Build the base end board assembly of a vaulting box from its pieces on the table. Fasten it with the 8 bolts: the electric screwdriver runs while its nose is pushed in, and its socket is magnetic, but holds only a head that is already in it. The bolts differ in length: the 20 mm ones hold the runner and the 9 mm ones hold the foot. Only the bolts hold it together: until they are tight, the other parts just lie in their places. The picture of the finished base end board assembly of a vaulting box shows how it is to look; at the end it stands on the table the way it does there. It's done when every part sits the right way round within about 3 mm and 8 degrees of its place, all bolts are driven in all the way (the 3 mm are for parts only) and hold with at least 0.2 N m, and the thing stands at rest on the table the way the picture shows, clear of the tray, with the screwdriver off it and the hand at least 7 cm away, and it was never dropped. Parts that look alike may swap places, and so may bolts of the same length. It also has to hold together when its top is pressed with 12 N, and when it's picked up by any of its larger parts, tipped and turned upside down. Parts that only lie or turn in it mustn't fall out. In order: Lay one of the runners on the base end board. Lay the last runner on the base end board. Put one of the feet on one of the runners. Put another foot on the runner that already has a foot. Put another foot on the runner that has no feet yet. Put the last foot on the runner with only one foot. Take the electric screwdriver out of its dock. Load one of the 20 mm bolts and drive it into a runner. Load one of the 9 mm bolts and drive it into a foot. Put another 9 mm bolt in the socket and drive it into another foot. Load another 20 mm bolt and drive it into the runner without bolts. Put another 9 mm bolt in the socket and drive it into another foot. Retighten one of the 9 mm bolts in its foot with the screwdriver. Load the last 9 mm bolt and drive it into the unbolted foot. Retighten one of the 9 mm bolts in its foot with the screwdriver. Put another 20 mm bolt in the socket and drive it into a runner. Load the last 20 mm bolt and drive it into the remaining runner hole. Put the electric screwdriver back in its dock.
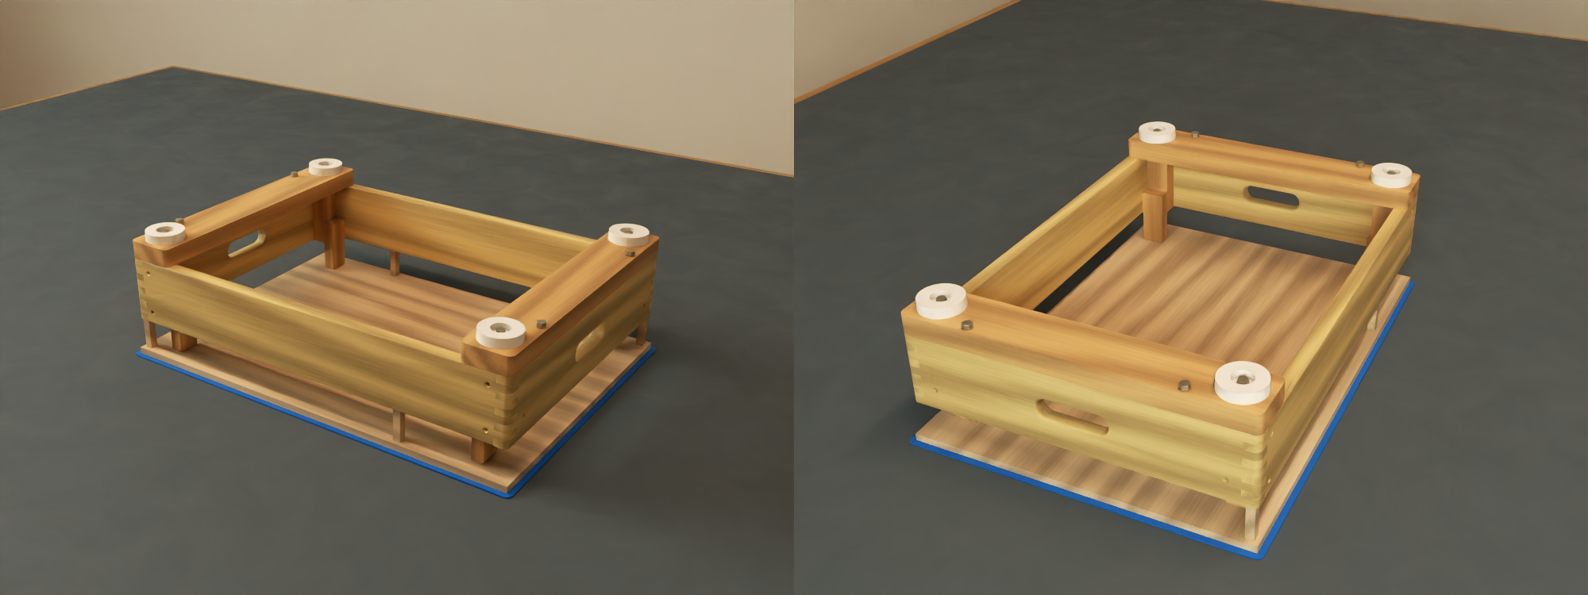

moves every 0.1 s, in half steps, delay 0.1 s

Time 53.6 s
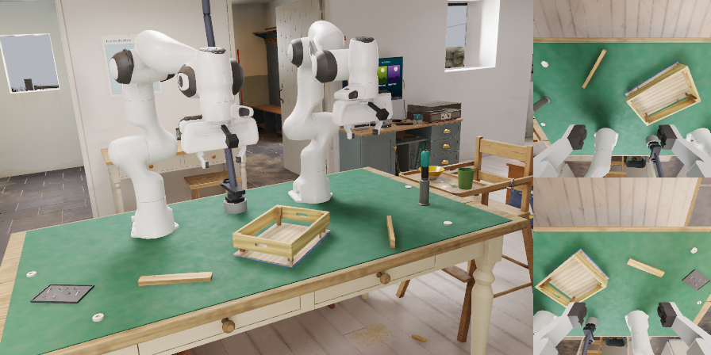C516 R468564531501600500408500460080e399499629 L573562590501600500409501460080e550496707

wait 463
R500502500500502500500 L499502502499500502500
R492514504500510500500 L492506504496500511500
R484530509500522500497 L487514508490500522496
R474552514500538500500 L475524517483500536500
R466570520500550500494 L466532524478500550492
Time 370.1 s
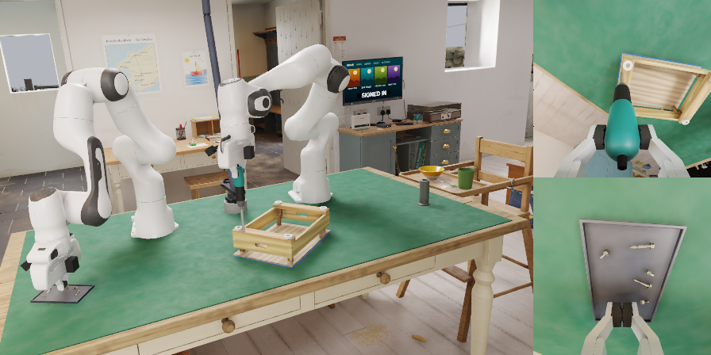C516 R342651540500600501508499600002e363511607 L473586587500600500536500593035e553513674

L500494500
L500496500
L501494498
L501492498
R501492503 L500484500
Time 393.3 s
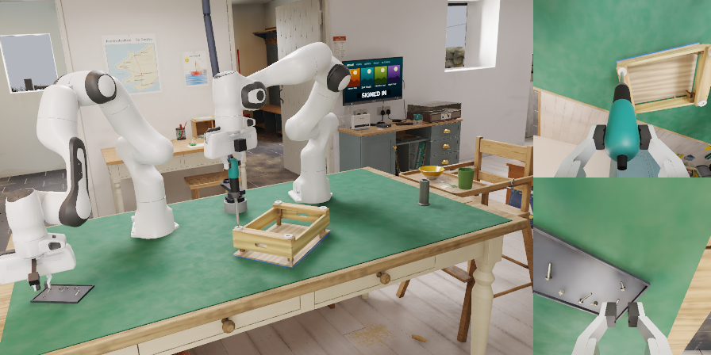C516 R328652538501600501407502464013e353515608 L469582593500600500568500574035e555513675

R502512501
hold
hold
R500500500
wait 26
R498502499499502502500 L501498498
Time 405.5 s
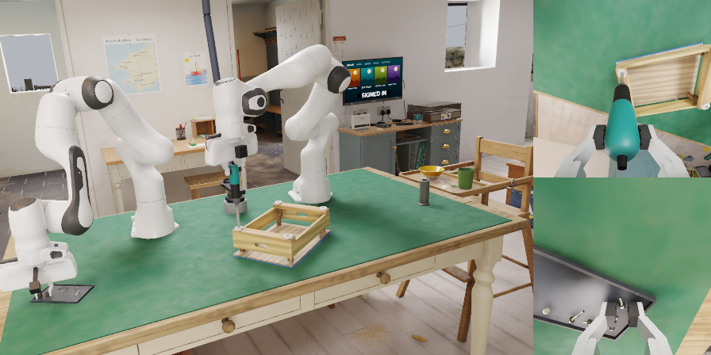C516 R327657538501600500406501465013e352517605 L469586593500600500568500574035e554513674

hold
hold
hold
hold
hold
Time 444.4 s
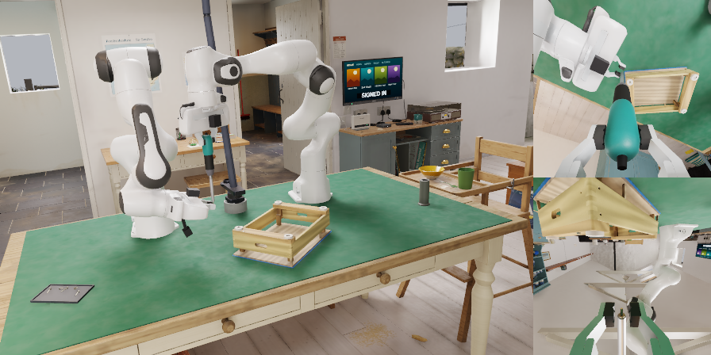C516 R449614596589523538460500592016e386497631 L450561596500600500557500582035e541514674

hold
R489498496 L505496498
R472494488 L513490492
R449492476501500503500 L533492484
R429492467503502510505 L555502475
R415498459508504520500 L575514467
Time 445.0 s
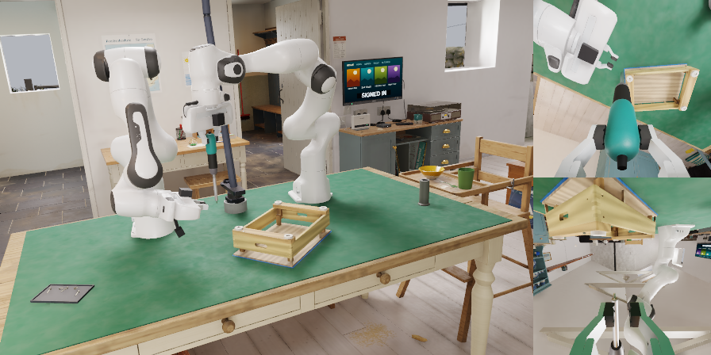C516 R440612591589525538461498592016e383496632 L456561593500600500557501582035e544512675

R407508457510506531504 L583520463
R403520455513510541500 L588520461e544500503
R403528455513514547500 L589516459
R403534457514516550500 L590518462
R401534455512518549503 L589520464
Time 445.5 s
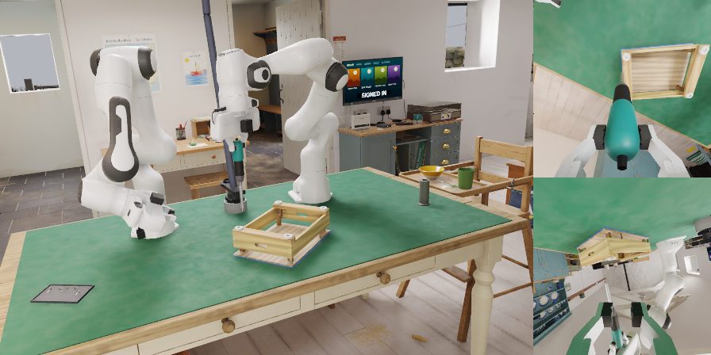C516 R414618580579551534476475594020e380496635 L479566583500600500557500582035e554512676

R400534452511522548500 L592522462
R398532451508524549505 L590520460
R398530453506524549500 L584518460
R396530453506526549500 L577516461
R398532453505528546500 L564518469
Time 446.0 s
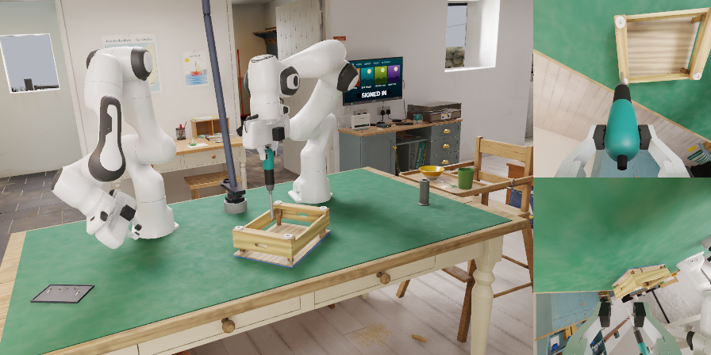C516 R388626568557578525510463592025e377496633 L501572572499600500557500582035e562514676

R401534455501530545503 L552528478
R403534455499532544500e478508479 L529532489
R401534455497532545500 L513530494
R401534455495534543500 L503516499
R402532453494534542503 L500508500
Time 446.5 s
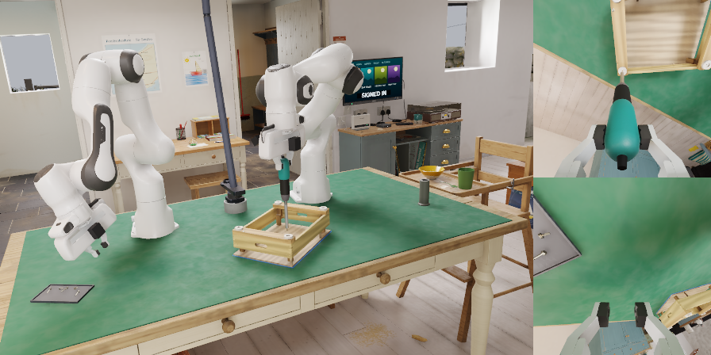C516 R361634556529595513549474583028e371499626 L509579569500600500557500582035e565516674

R402528453490534541500
R406526454489534538500
R422532462489528532500
R448544473490520522500
R474546484493510513500e497526454
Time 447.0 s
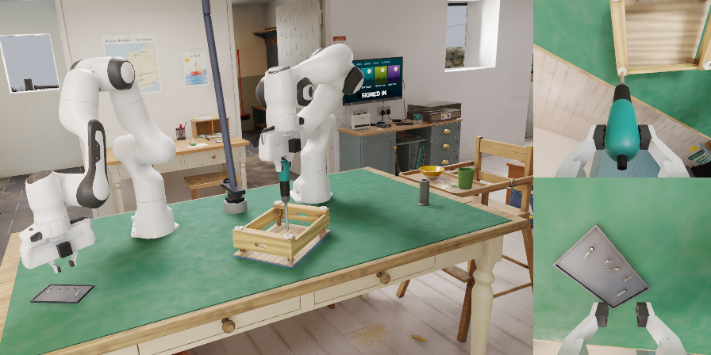C516 R340642546502600501574498567031e366505616 L509579569500600500557500582035e565516674

R491538497
R498522499
R500510500499502502500
hold
hold
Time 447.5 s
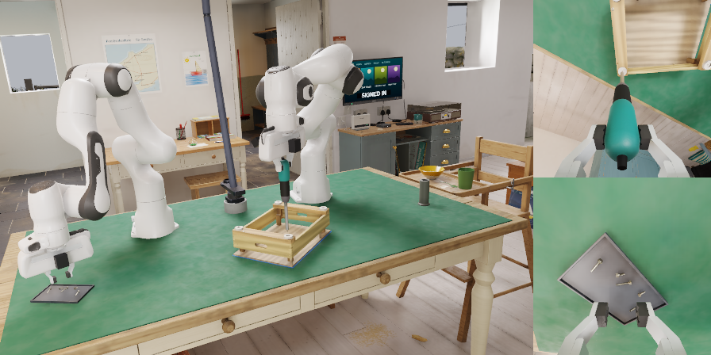C516 R338648545499600500575501566031e366508611 L509579569500600500557500582035e565516674

hold
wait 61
R500500500500496500503
R497500501500478500500e507500498 L502508501e508506496
R493498502500456500496 L504518501
R491500501500438500500 L504518499
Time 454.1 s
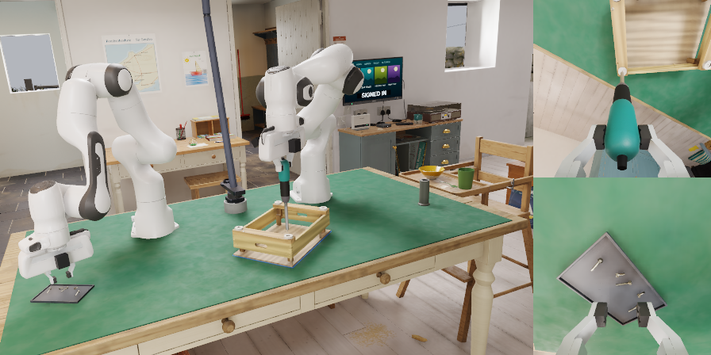C516 R338648545499600500567501574034e366508611 L509580569500600500557500582035e566516674

R487500500500428500493 L500508500
R488502498500424500500
R486502497500424500497
R488504498502424501500
R488502498500426500497
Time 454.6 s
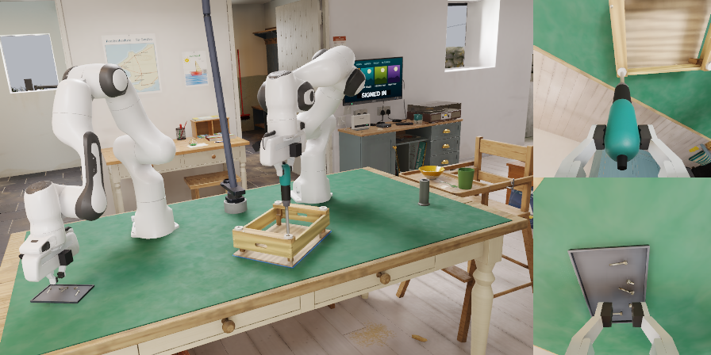C516 R335648545499600500506500600021e361509612 L509582569500600500557500582035e567517674

R486500497500426500500
R484500497500424500500
R488500498500424500500
R487502500500426500495
R487502500500426500500
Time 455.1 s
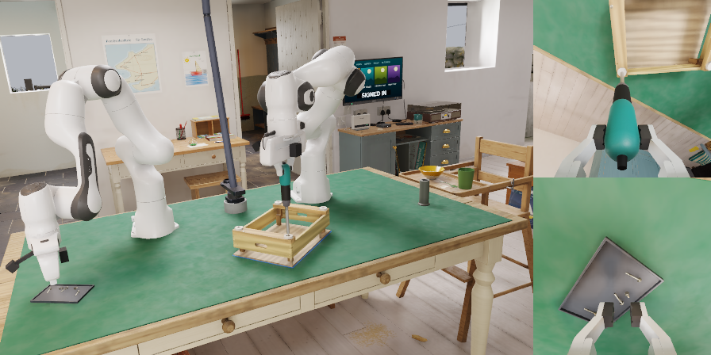C516 R332648545500600500440500580013e355510613 L509582569500600500557500582035e567517674

R485504499501424498497
R484502497501424498500
R484504497500426500500e469508508
R488510498500432500500
R492520499500444500500
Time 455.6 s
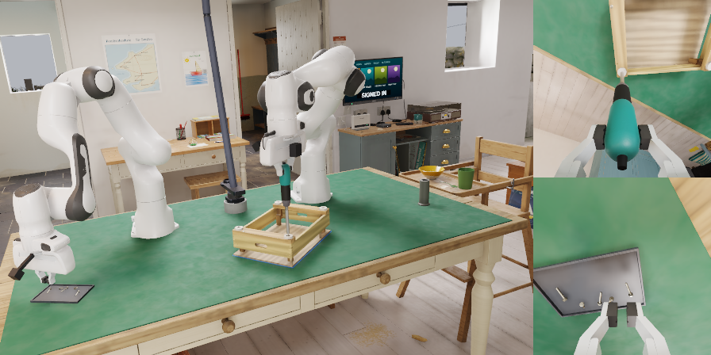C516 R328649544500600500402500522010e348512615 L509582569500600500557500582035e567517674

R496524499500468500500
R500526500500488500500
R500516500
hold
hold
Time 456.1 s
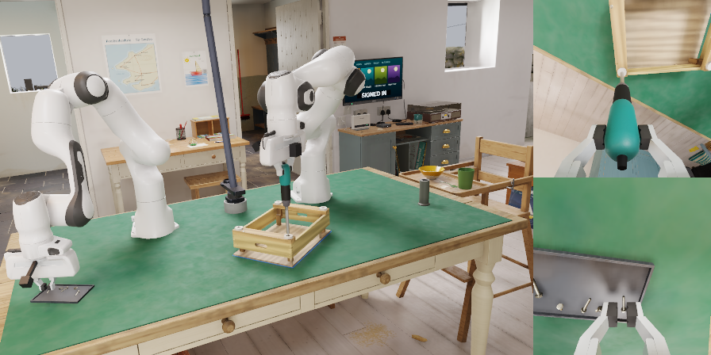C516 R328655544500600501400500500010e346515612 L509582569500600500557500582035e567517674

hold
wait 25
R500502500
R499506502498498499500 L503502499
R499508502498496499500 L503504499
R499508502 L503504499
